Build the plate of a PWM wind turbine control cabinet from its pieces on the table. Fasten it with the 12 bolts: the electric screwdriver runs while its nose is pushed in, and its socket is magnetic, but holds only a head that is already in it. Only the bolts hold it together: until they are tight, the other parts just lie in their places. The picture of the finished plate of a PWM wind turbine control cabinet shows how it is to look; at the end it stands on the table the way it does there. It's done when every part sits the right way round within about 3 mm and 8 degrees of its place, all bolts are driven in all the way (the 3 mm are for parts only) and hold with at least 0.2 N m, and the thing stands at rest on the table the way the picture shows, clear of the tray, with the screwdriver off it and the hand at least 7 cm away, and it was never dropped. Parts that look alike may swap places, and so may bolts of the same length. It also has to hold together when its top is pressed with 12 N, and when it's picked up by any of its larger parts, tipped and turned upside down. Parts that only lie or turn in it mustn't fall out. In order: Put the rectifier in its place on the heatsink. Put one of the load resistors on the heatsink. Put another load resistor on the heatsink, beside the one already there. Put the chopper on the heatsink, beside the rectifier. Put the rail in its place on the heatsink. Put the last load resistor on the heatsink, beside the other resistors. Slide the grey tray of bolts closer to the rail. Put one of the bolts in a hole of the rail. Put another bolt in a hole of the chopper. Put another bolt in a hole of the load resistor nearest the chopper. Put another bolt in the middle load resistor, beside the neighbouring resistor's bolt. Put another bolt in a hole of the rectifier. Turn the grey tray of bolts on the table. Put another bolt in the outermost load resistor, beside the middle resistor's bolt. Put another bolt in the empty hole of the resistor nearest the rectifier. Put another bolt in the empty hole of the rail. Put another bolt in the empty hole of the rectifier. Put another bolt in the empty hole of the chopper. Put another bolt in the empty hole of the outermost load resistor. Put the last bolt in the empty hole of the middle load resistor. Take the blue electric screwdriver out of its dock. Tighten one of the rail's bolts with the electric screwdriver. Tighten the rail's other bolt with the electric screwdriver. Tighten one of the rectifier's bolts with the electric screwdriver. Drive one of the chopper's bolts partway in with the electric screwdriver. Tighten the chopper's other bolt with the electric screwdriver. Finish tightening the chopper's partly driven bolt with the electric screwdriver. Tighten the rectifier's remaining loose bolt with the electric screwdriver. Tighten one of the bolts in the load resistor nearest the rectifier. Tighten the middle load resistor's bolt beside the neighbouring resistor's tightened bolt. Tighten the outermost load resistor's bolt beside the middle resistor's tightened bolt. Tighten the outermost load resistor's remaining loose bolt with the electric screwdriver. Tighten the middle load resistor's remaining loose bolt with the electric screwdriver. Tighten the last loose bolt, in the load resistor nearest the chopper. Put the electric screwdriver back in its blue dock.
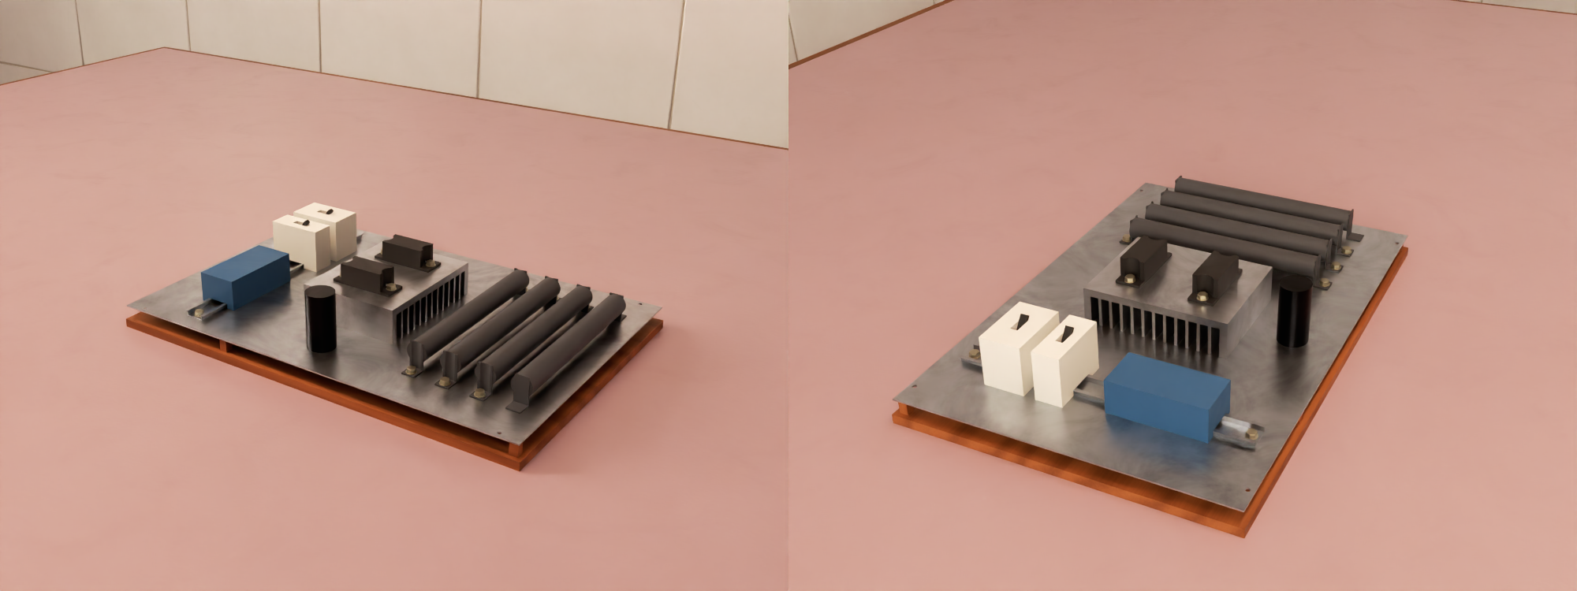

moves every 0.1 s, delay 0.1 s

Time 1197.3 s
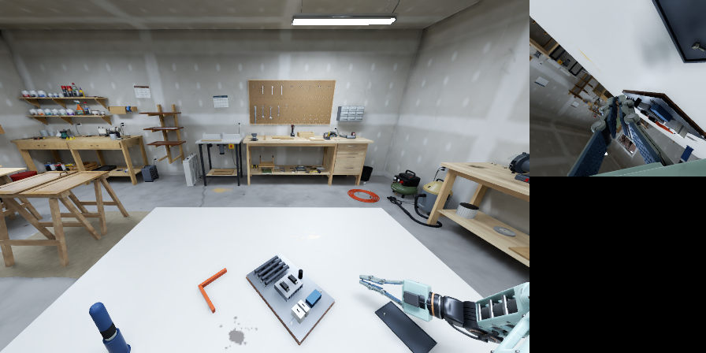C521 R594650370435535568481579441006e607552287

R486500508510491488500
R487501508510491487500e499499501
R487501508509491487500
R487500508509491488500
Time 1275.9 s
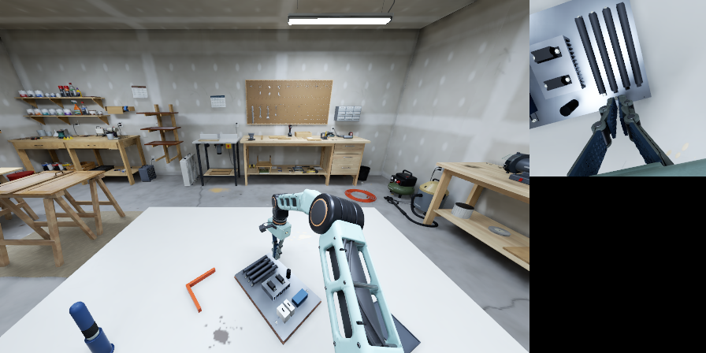C521 R512657410496600496437501578006e539553334

R500501500
hold
hold
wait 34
R500501500500499500500
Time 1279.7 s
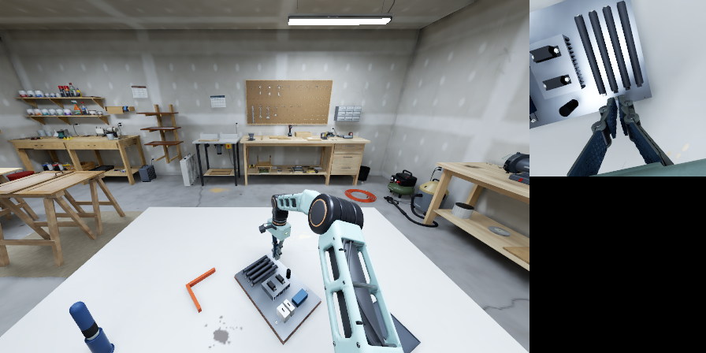C521 R512658410497600495437501577006e538554335

R499502499
R499504499
R499506499
R499508498
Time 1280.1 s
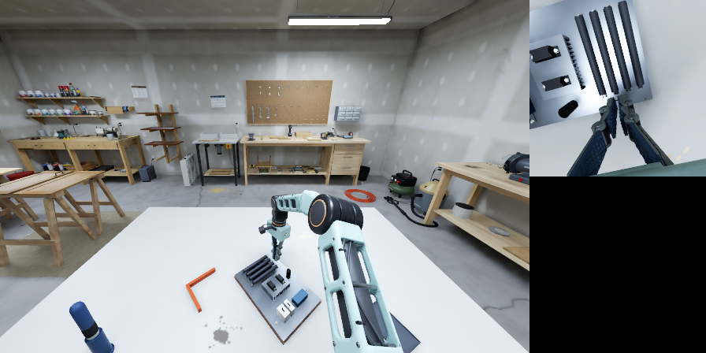C521 R512659409497600495436501577006e538554335

R498508498
R498506499
R499505499
hold
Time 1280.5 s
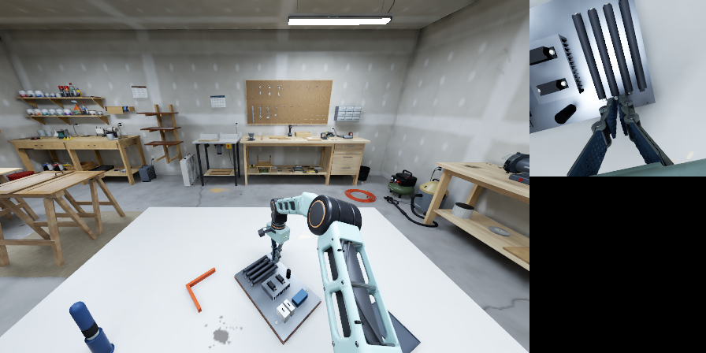C521 R511663409497600495436502577006e538555335

hold
hold
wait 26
R500501501
hold
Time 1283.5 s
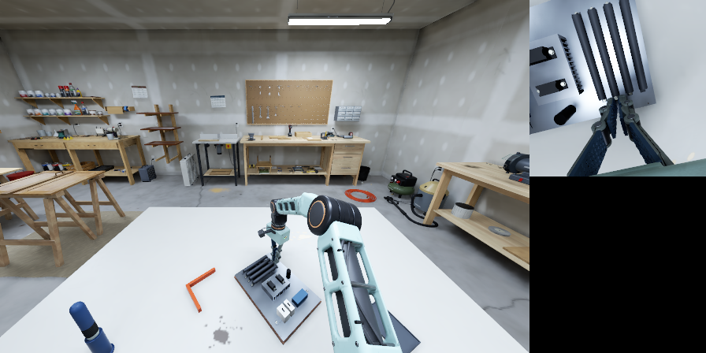C521 R511663409497600495436501577006e538555335

R500501500500500499500
hold
R500501500
hold
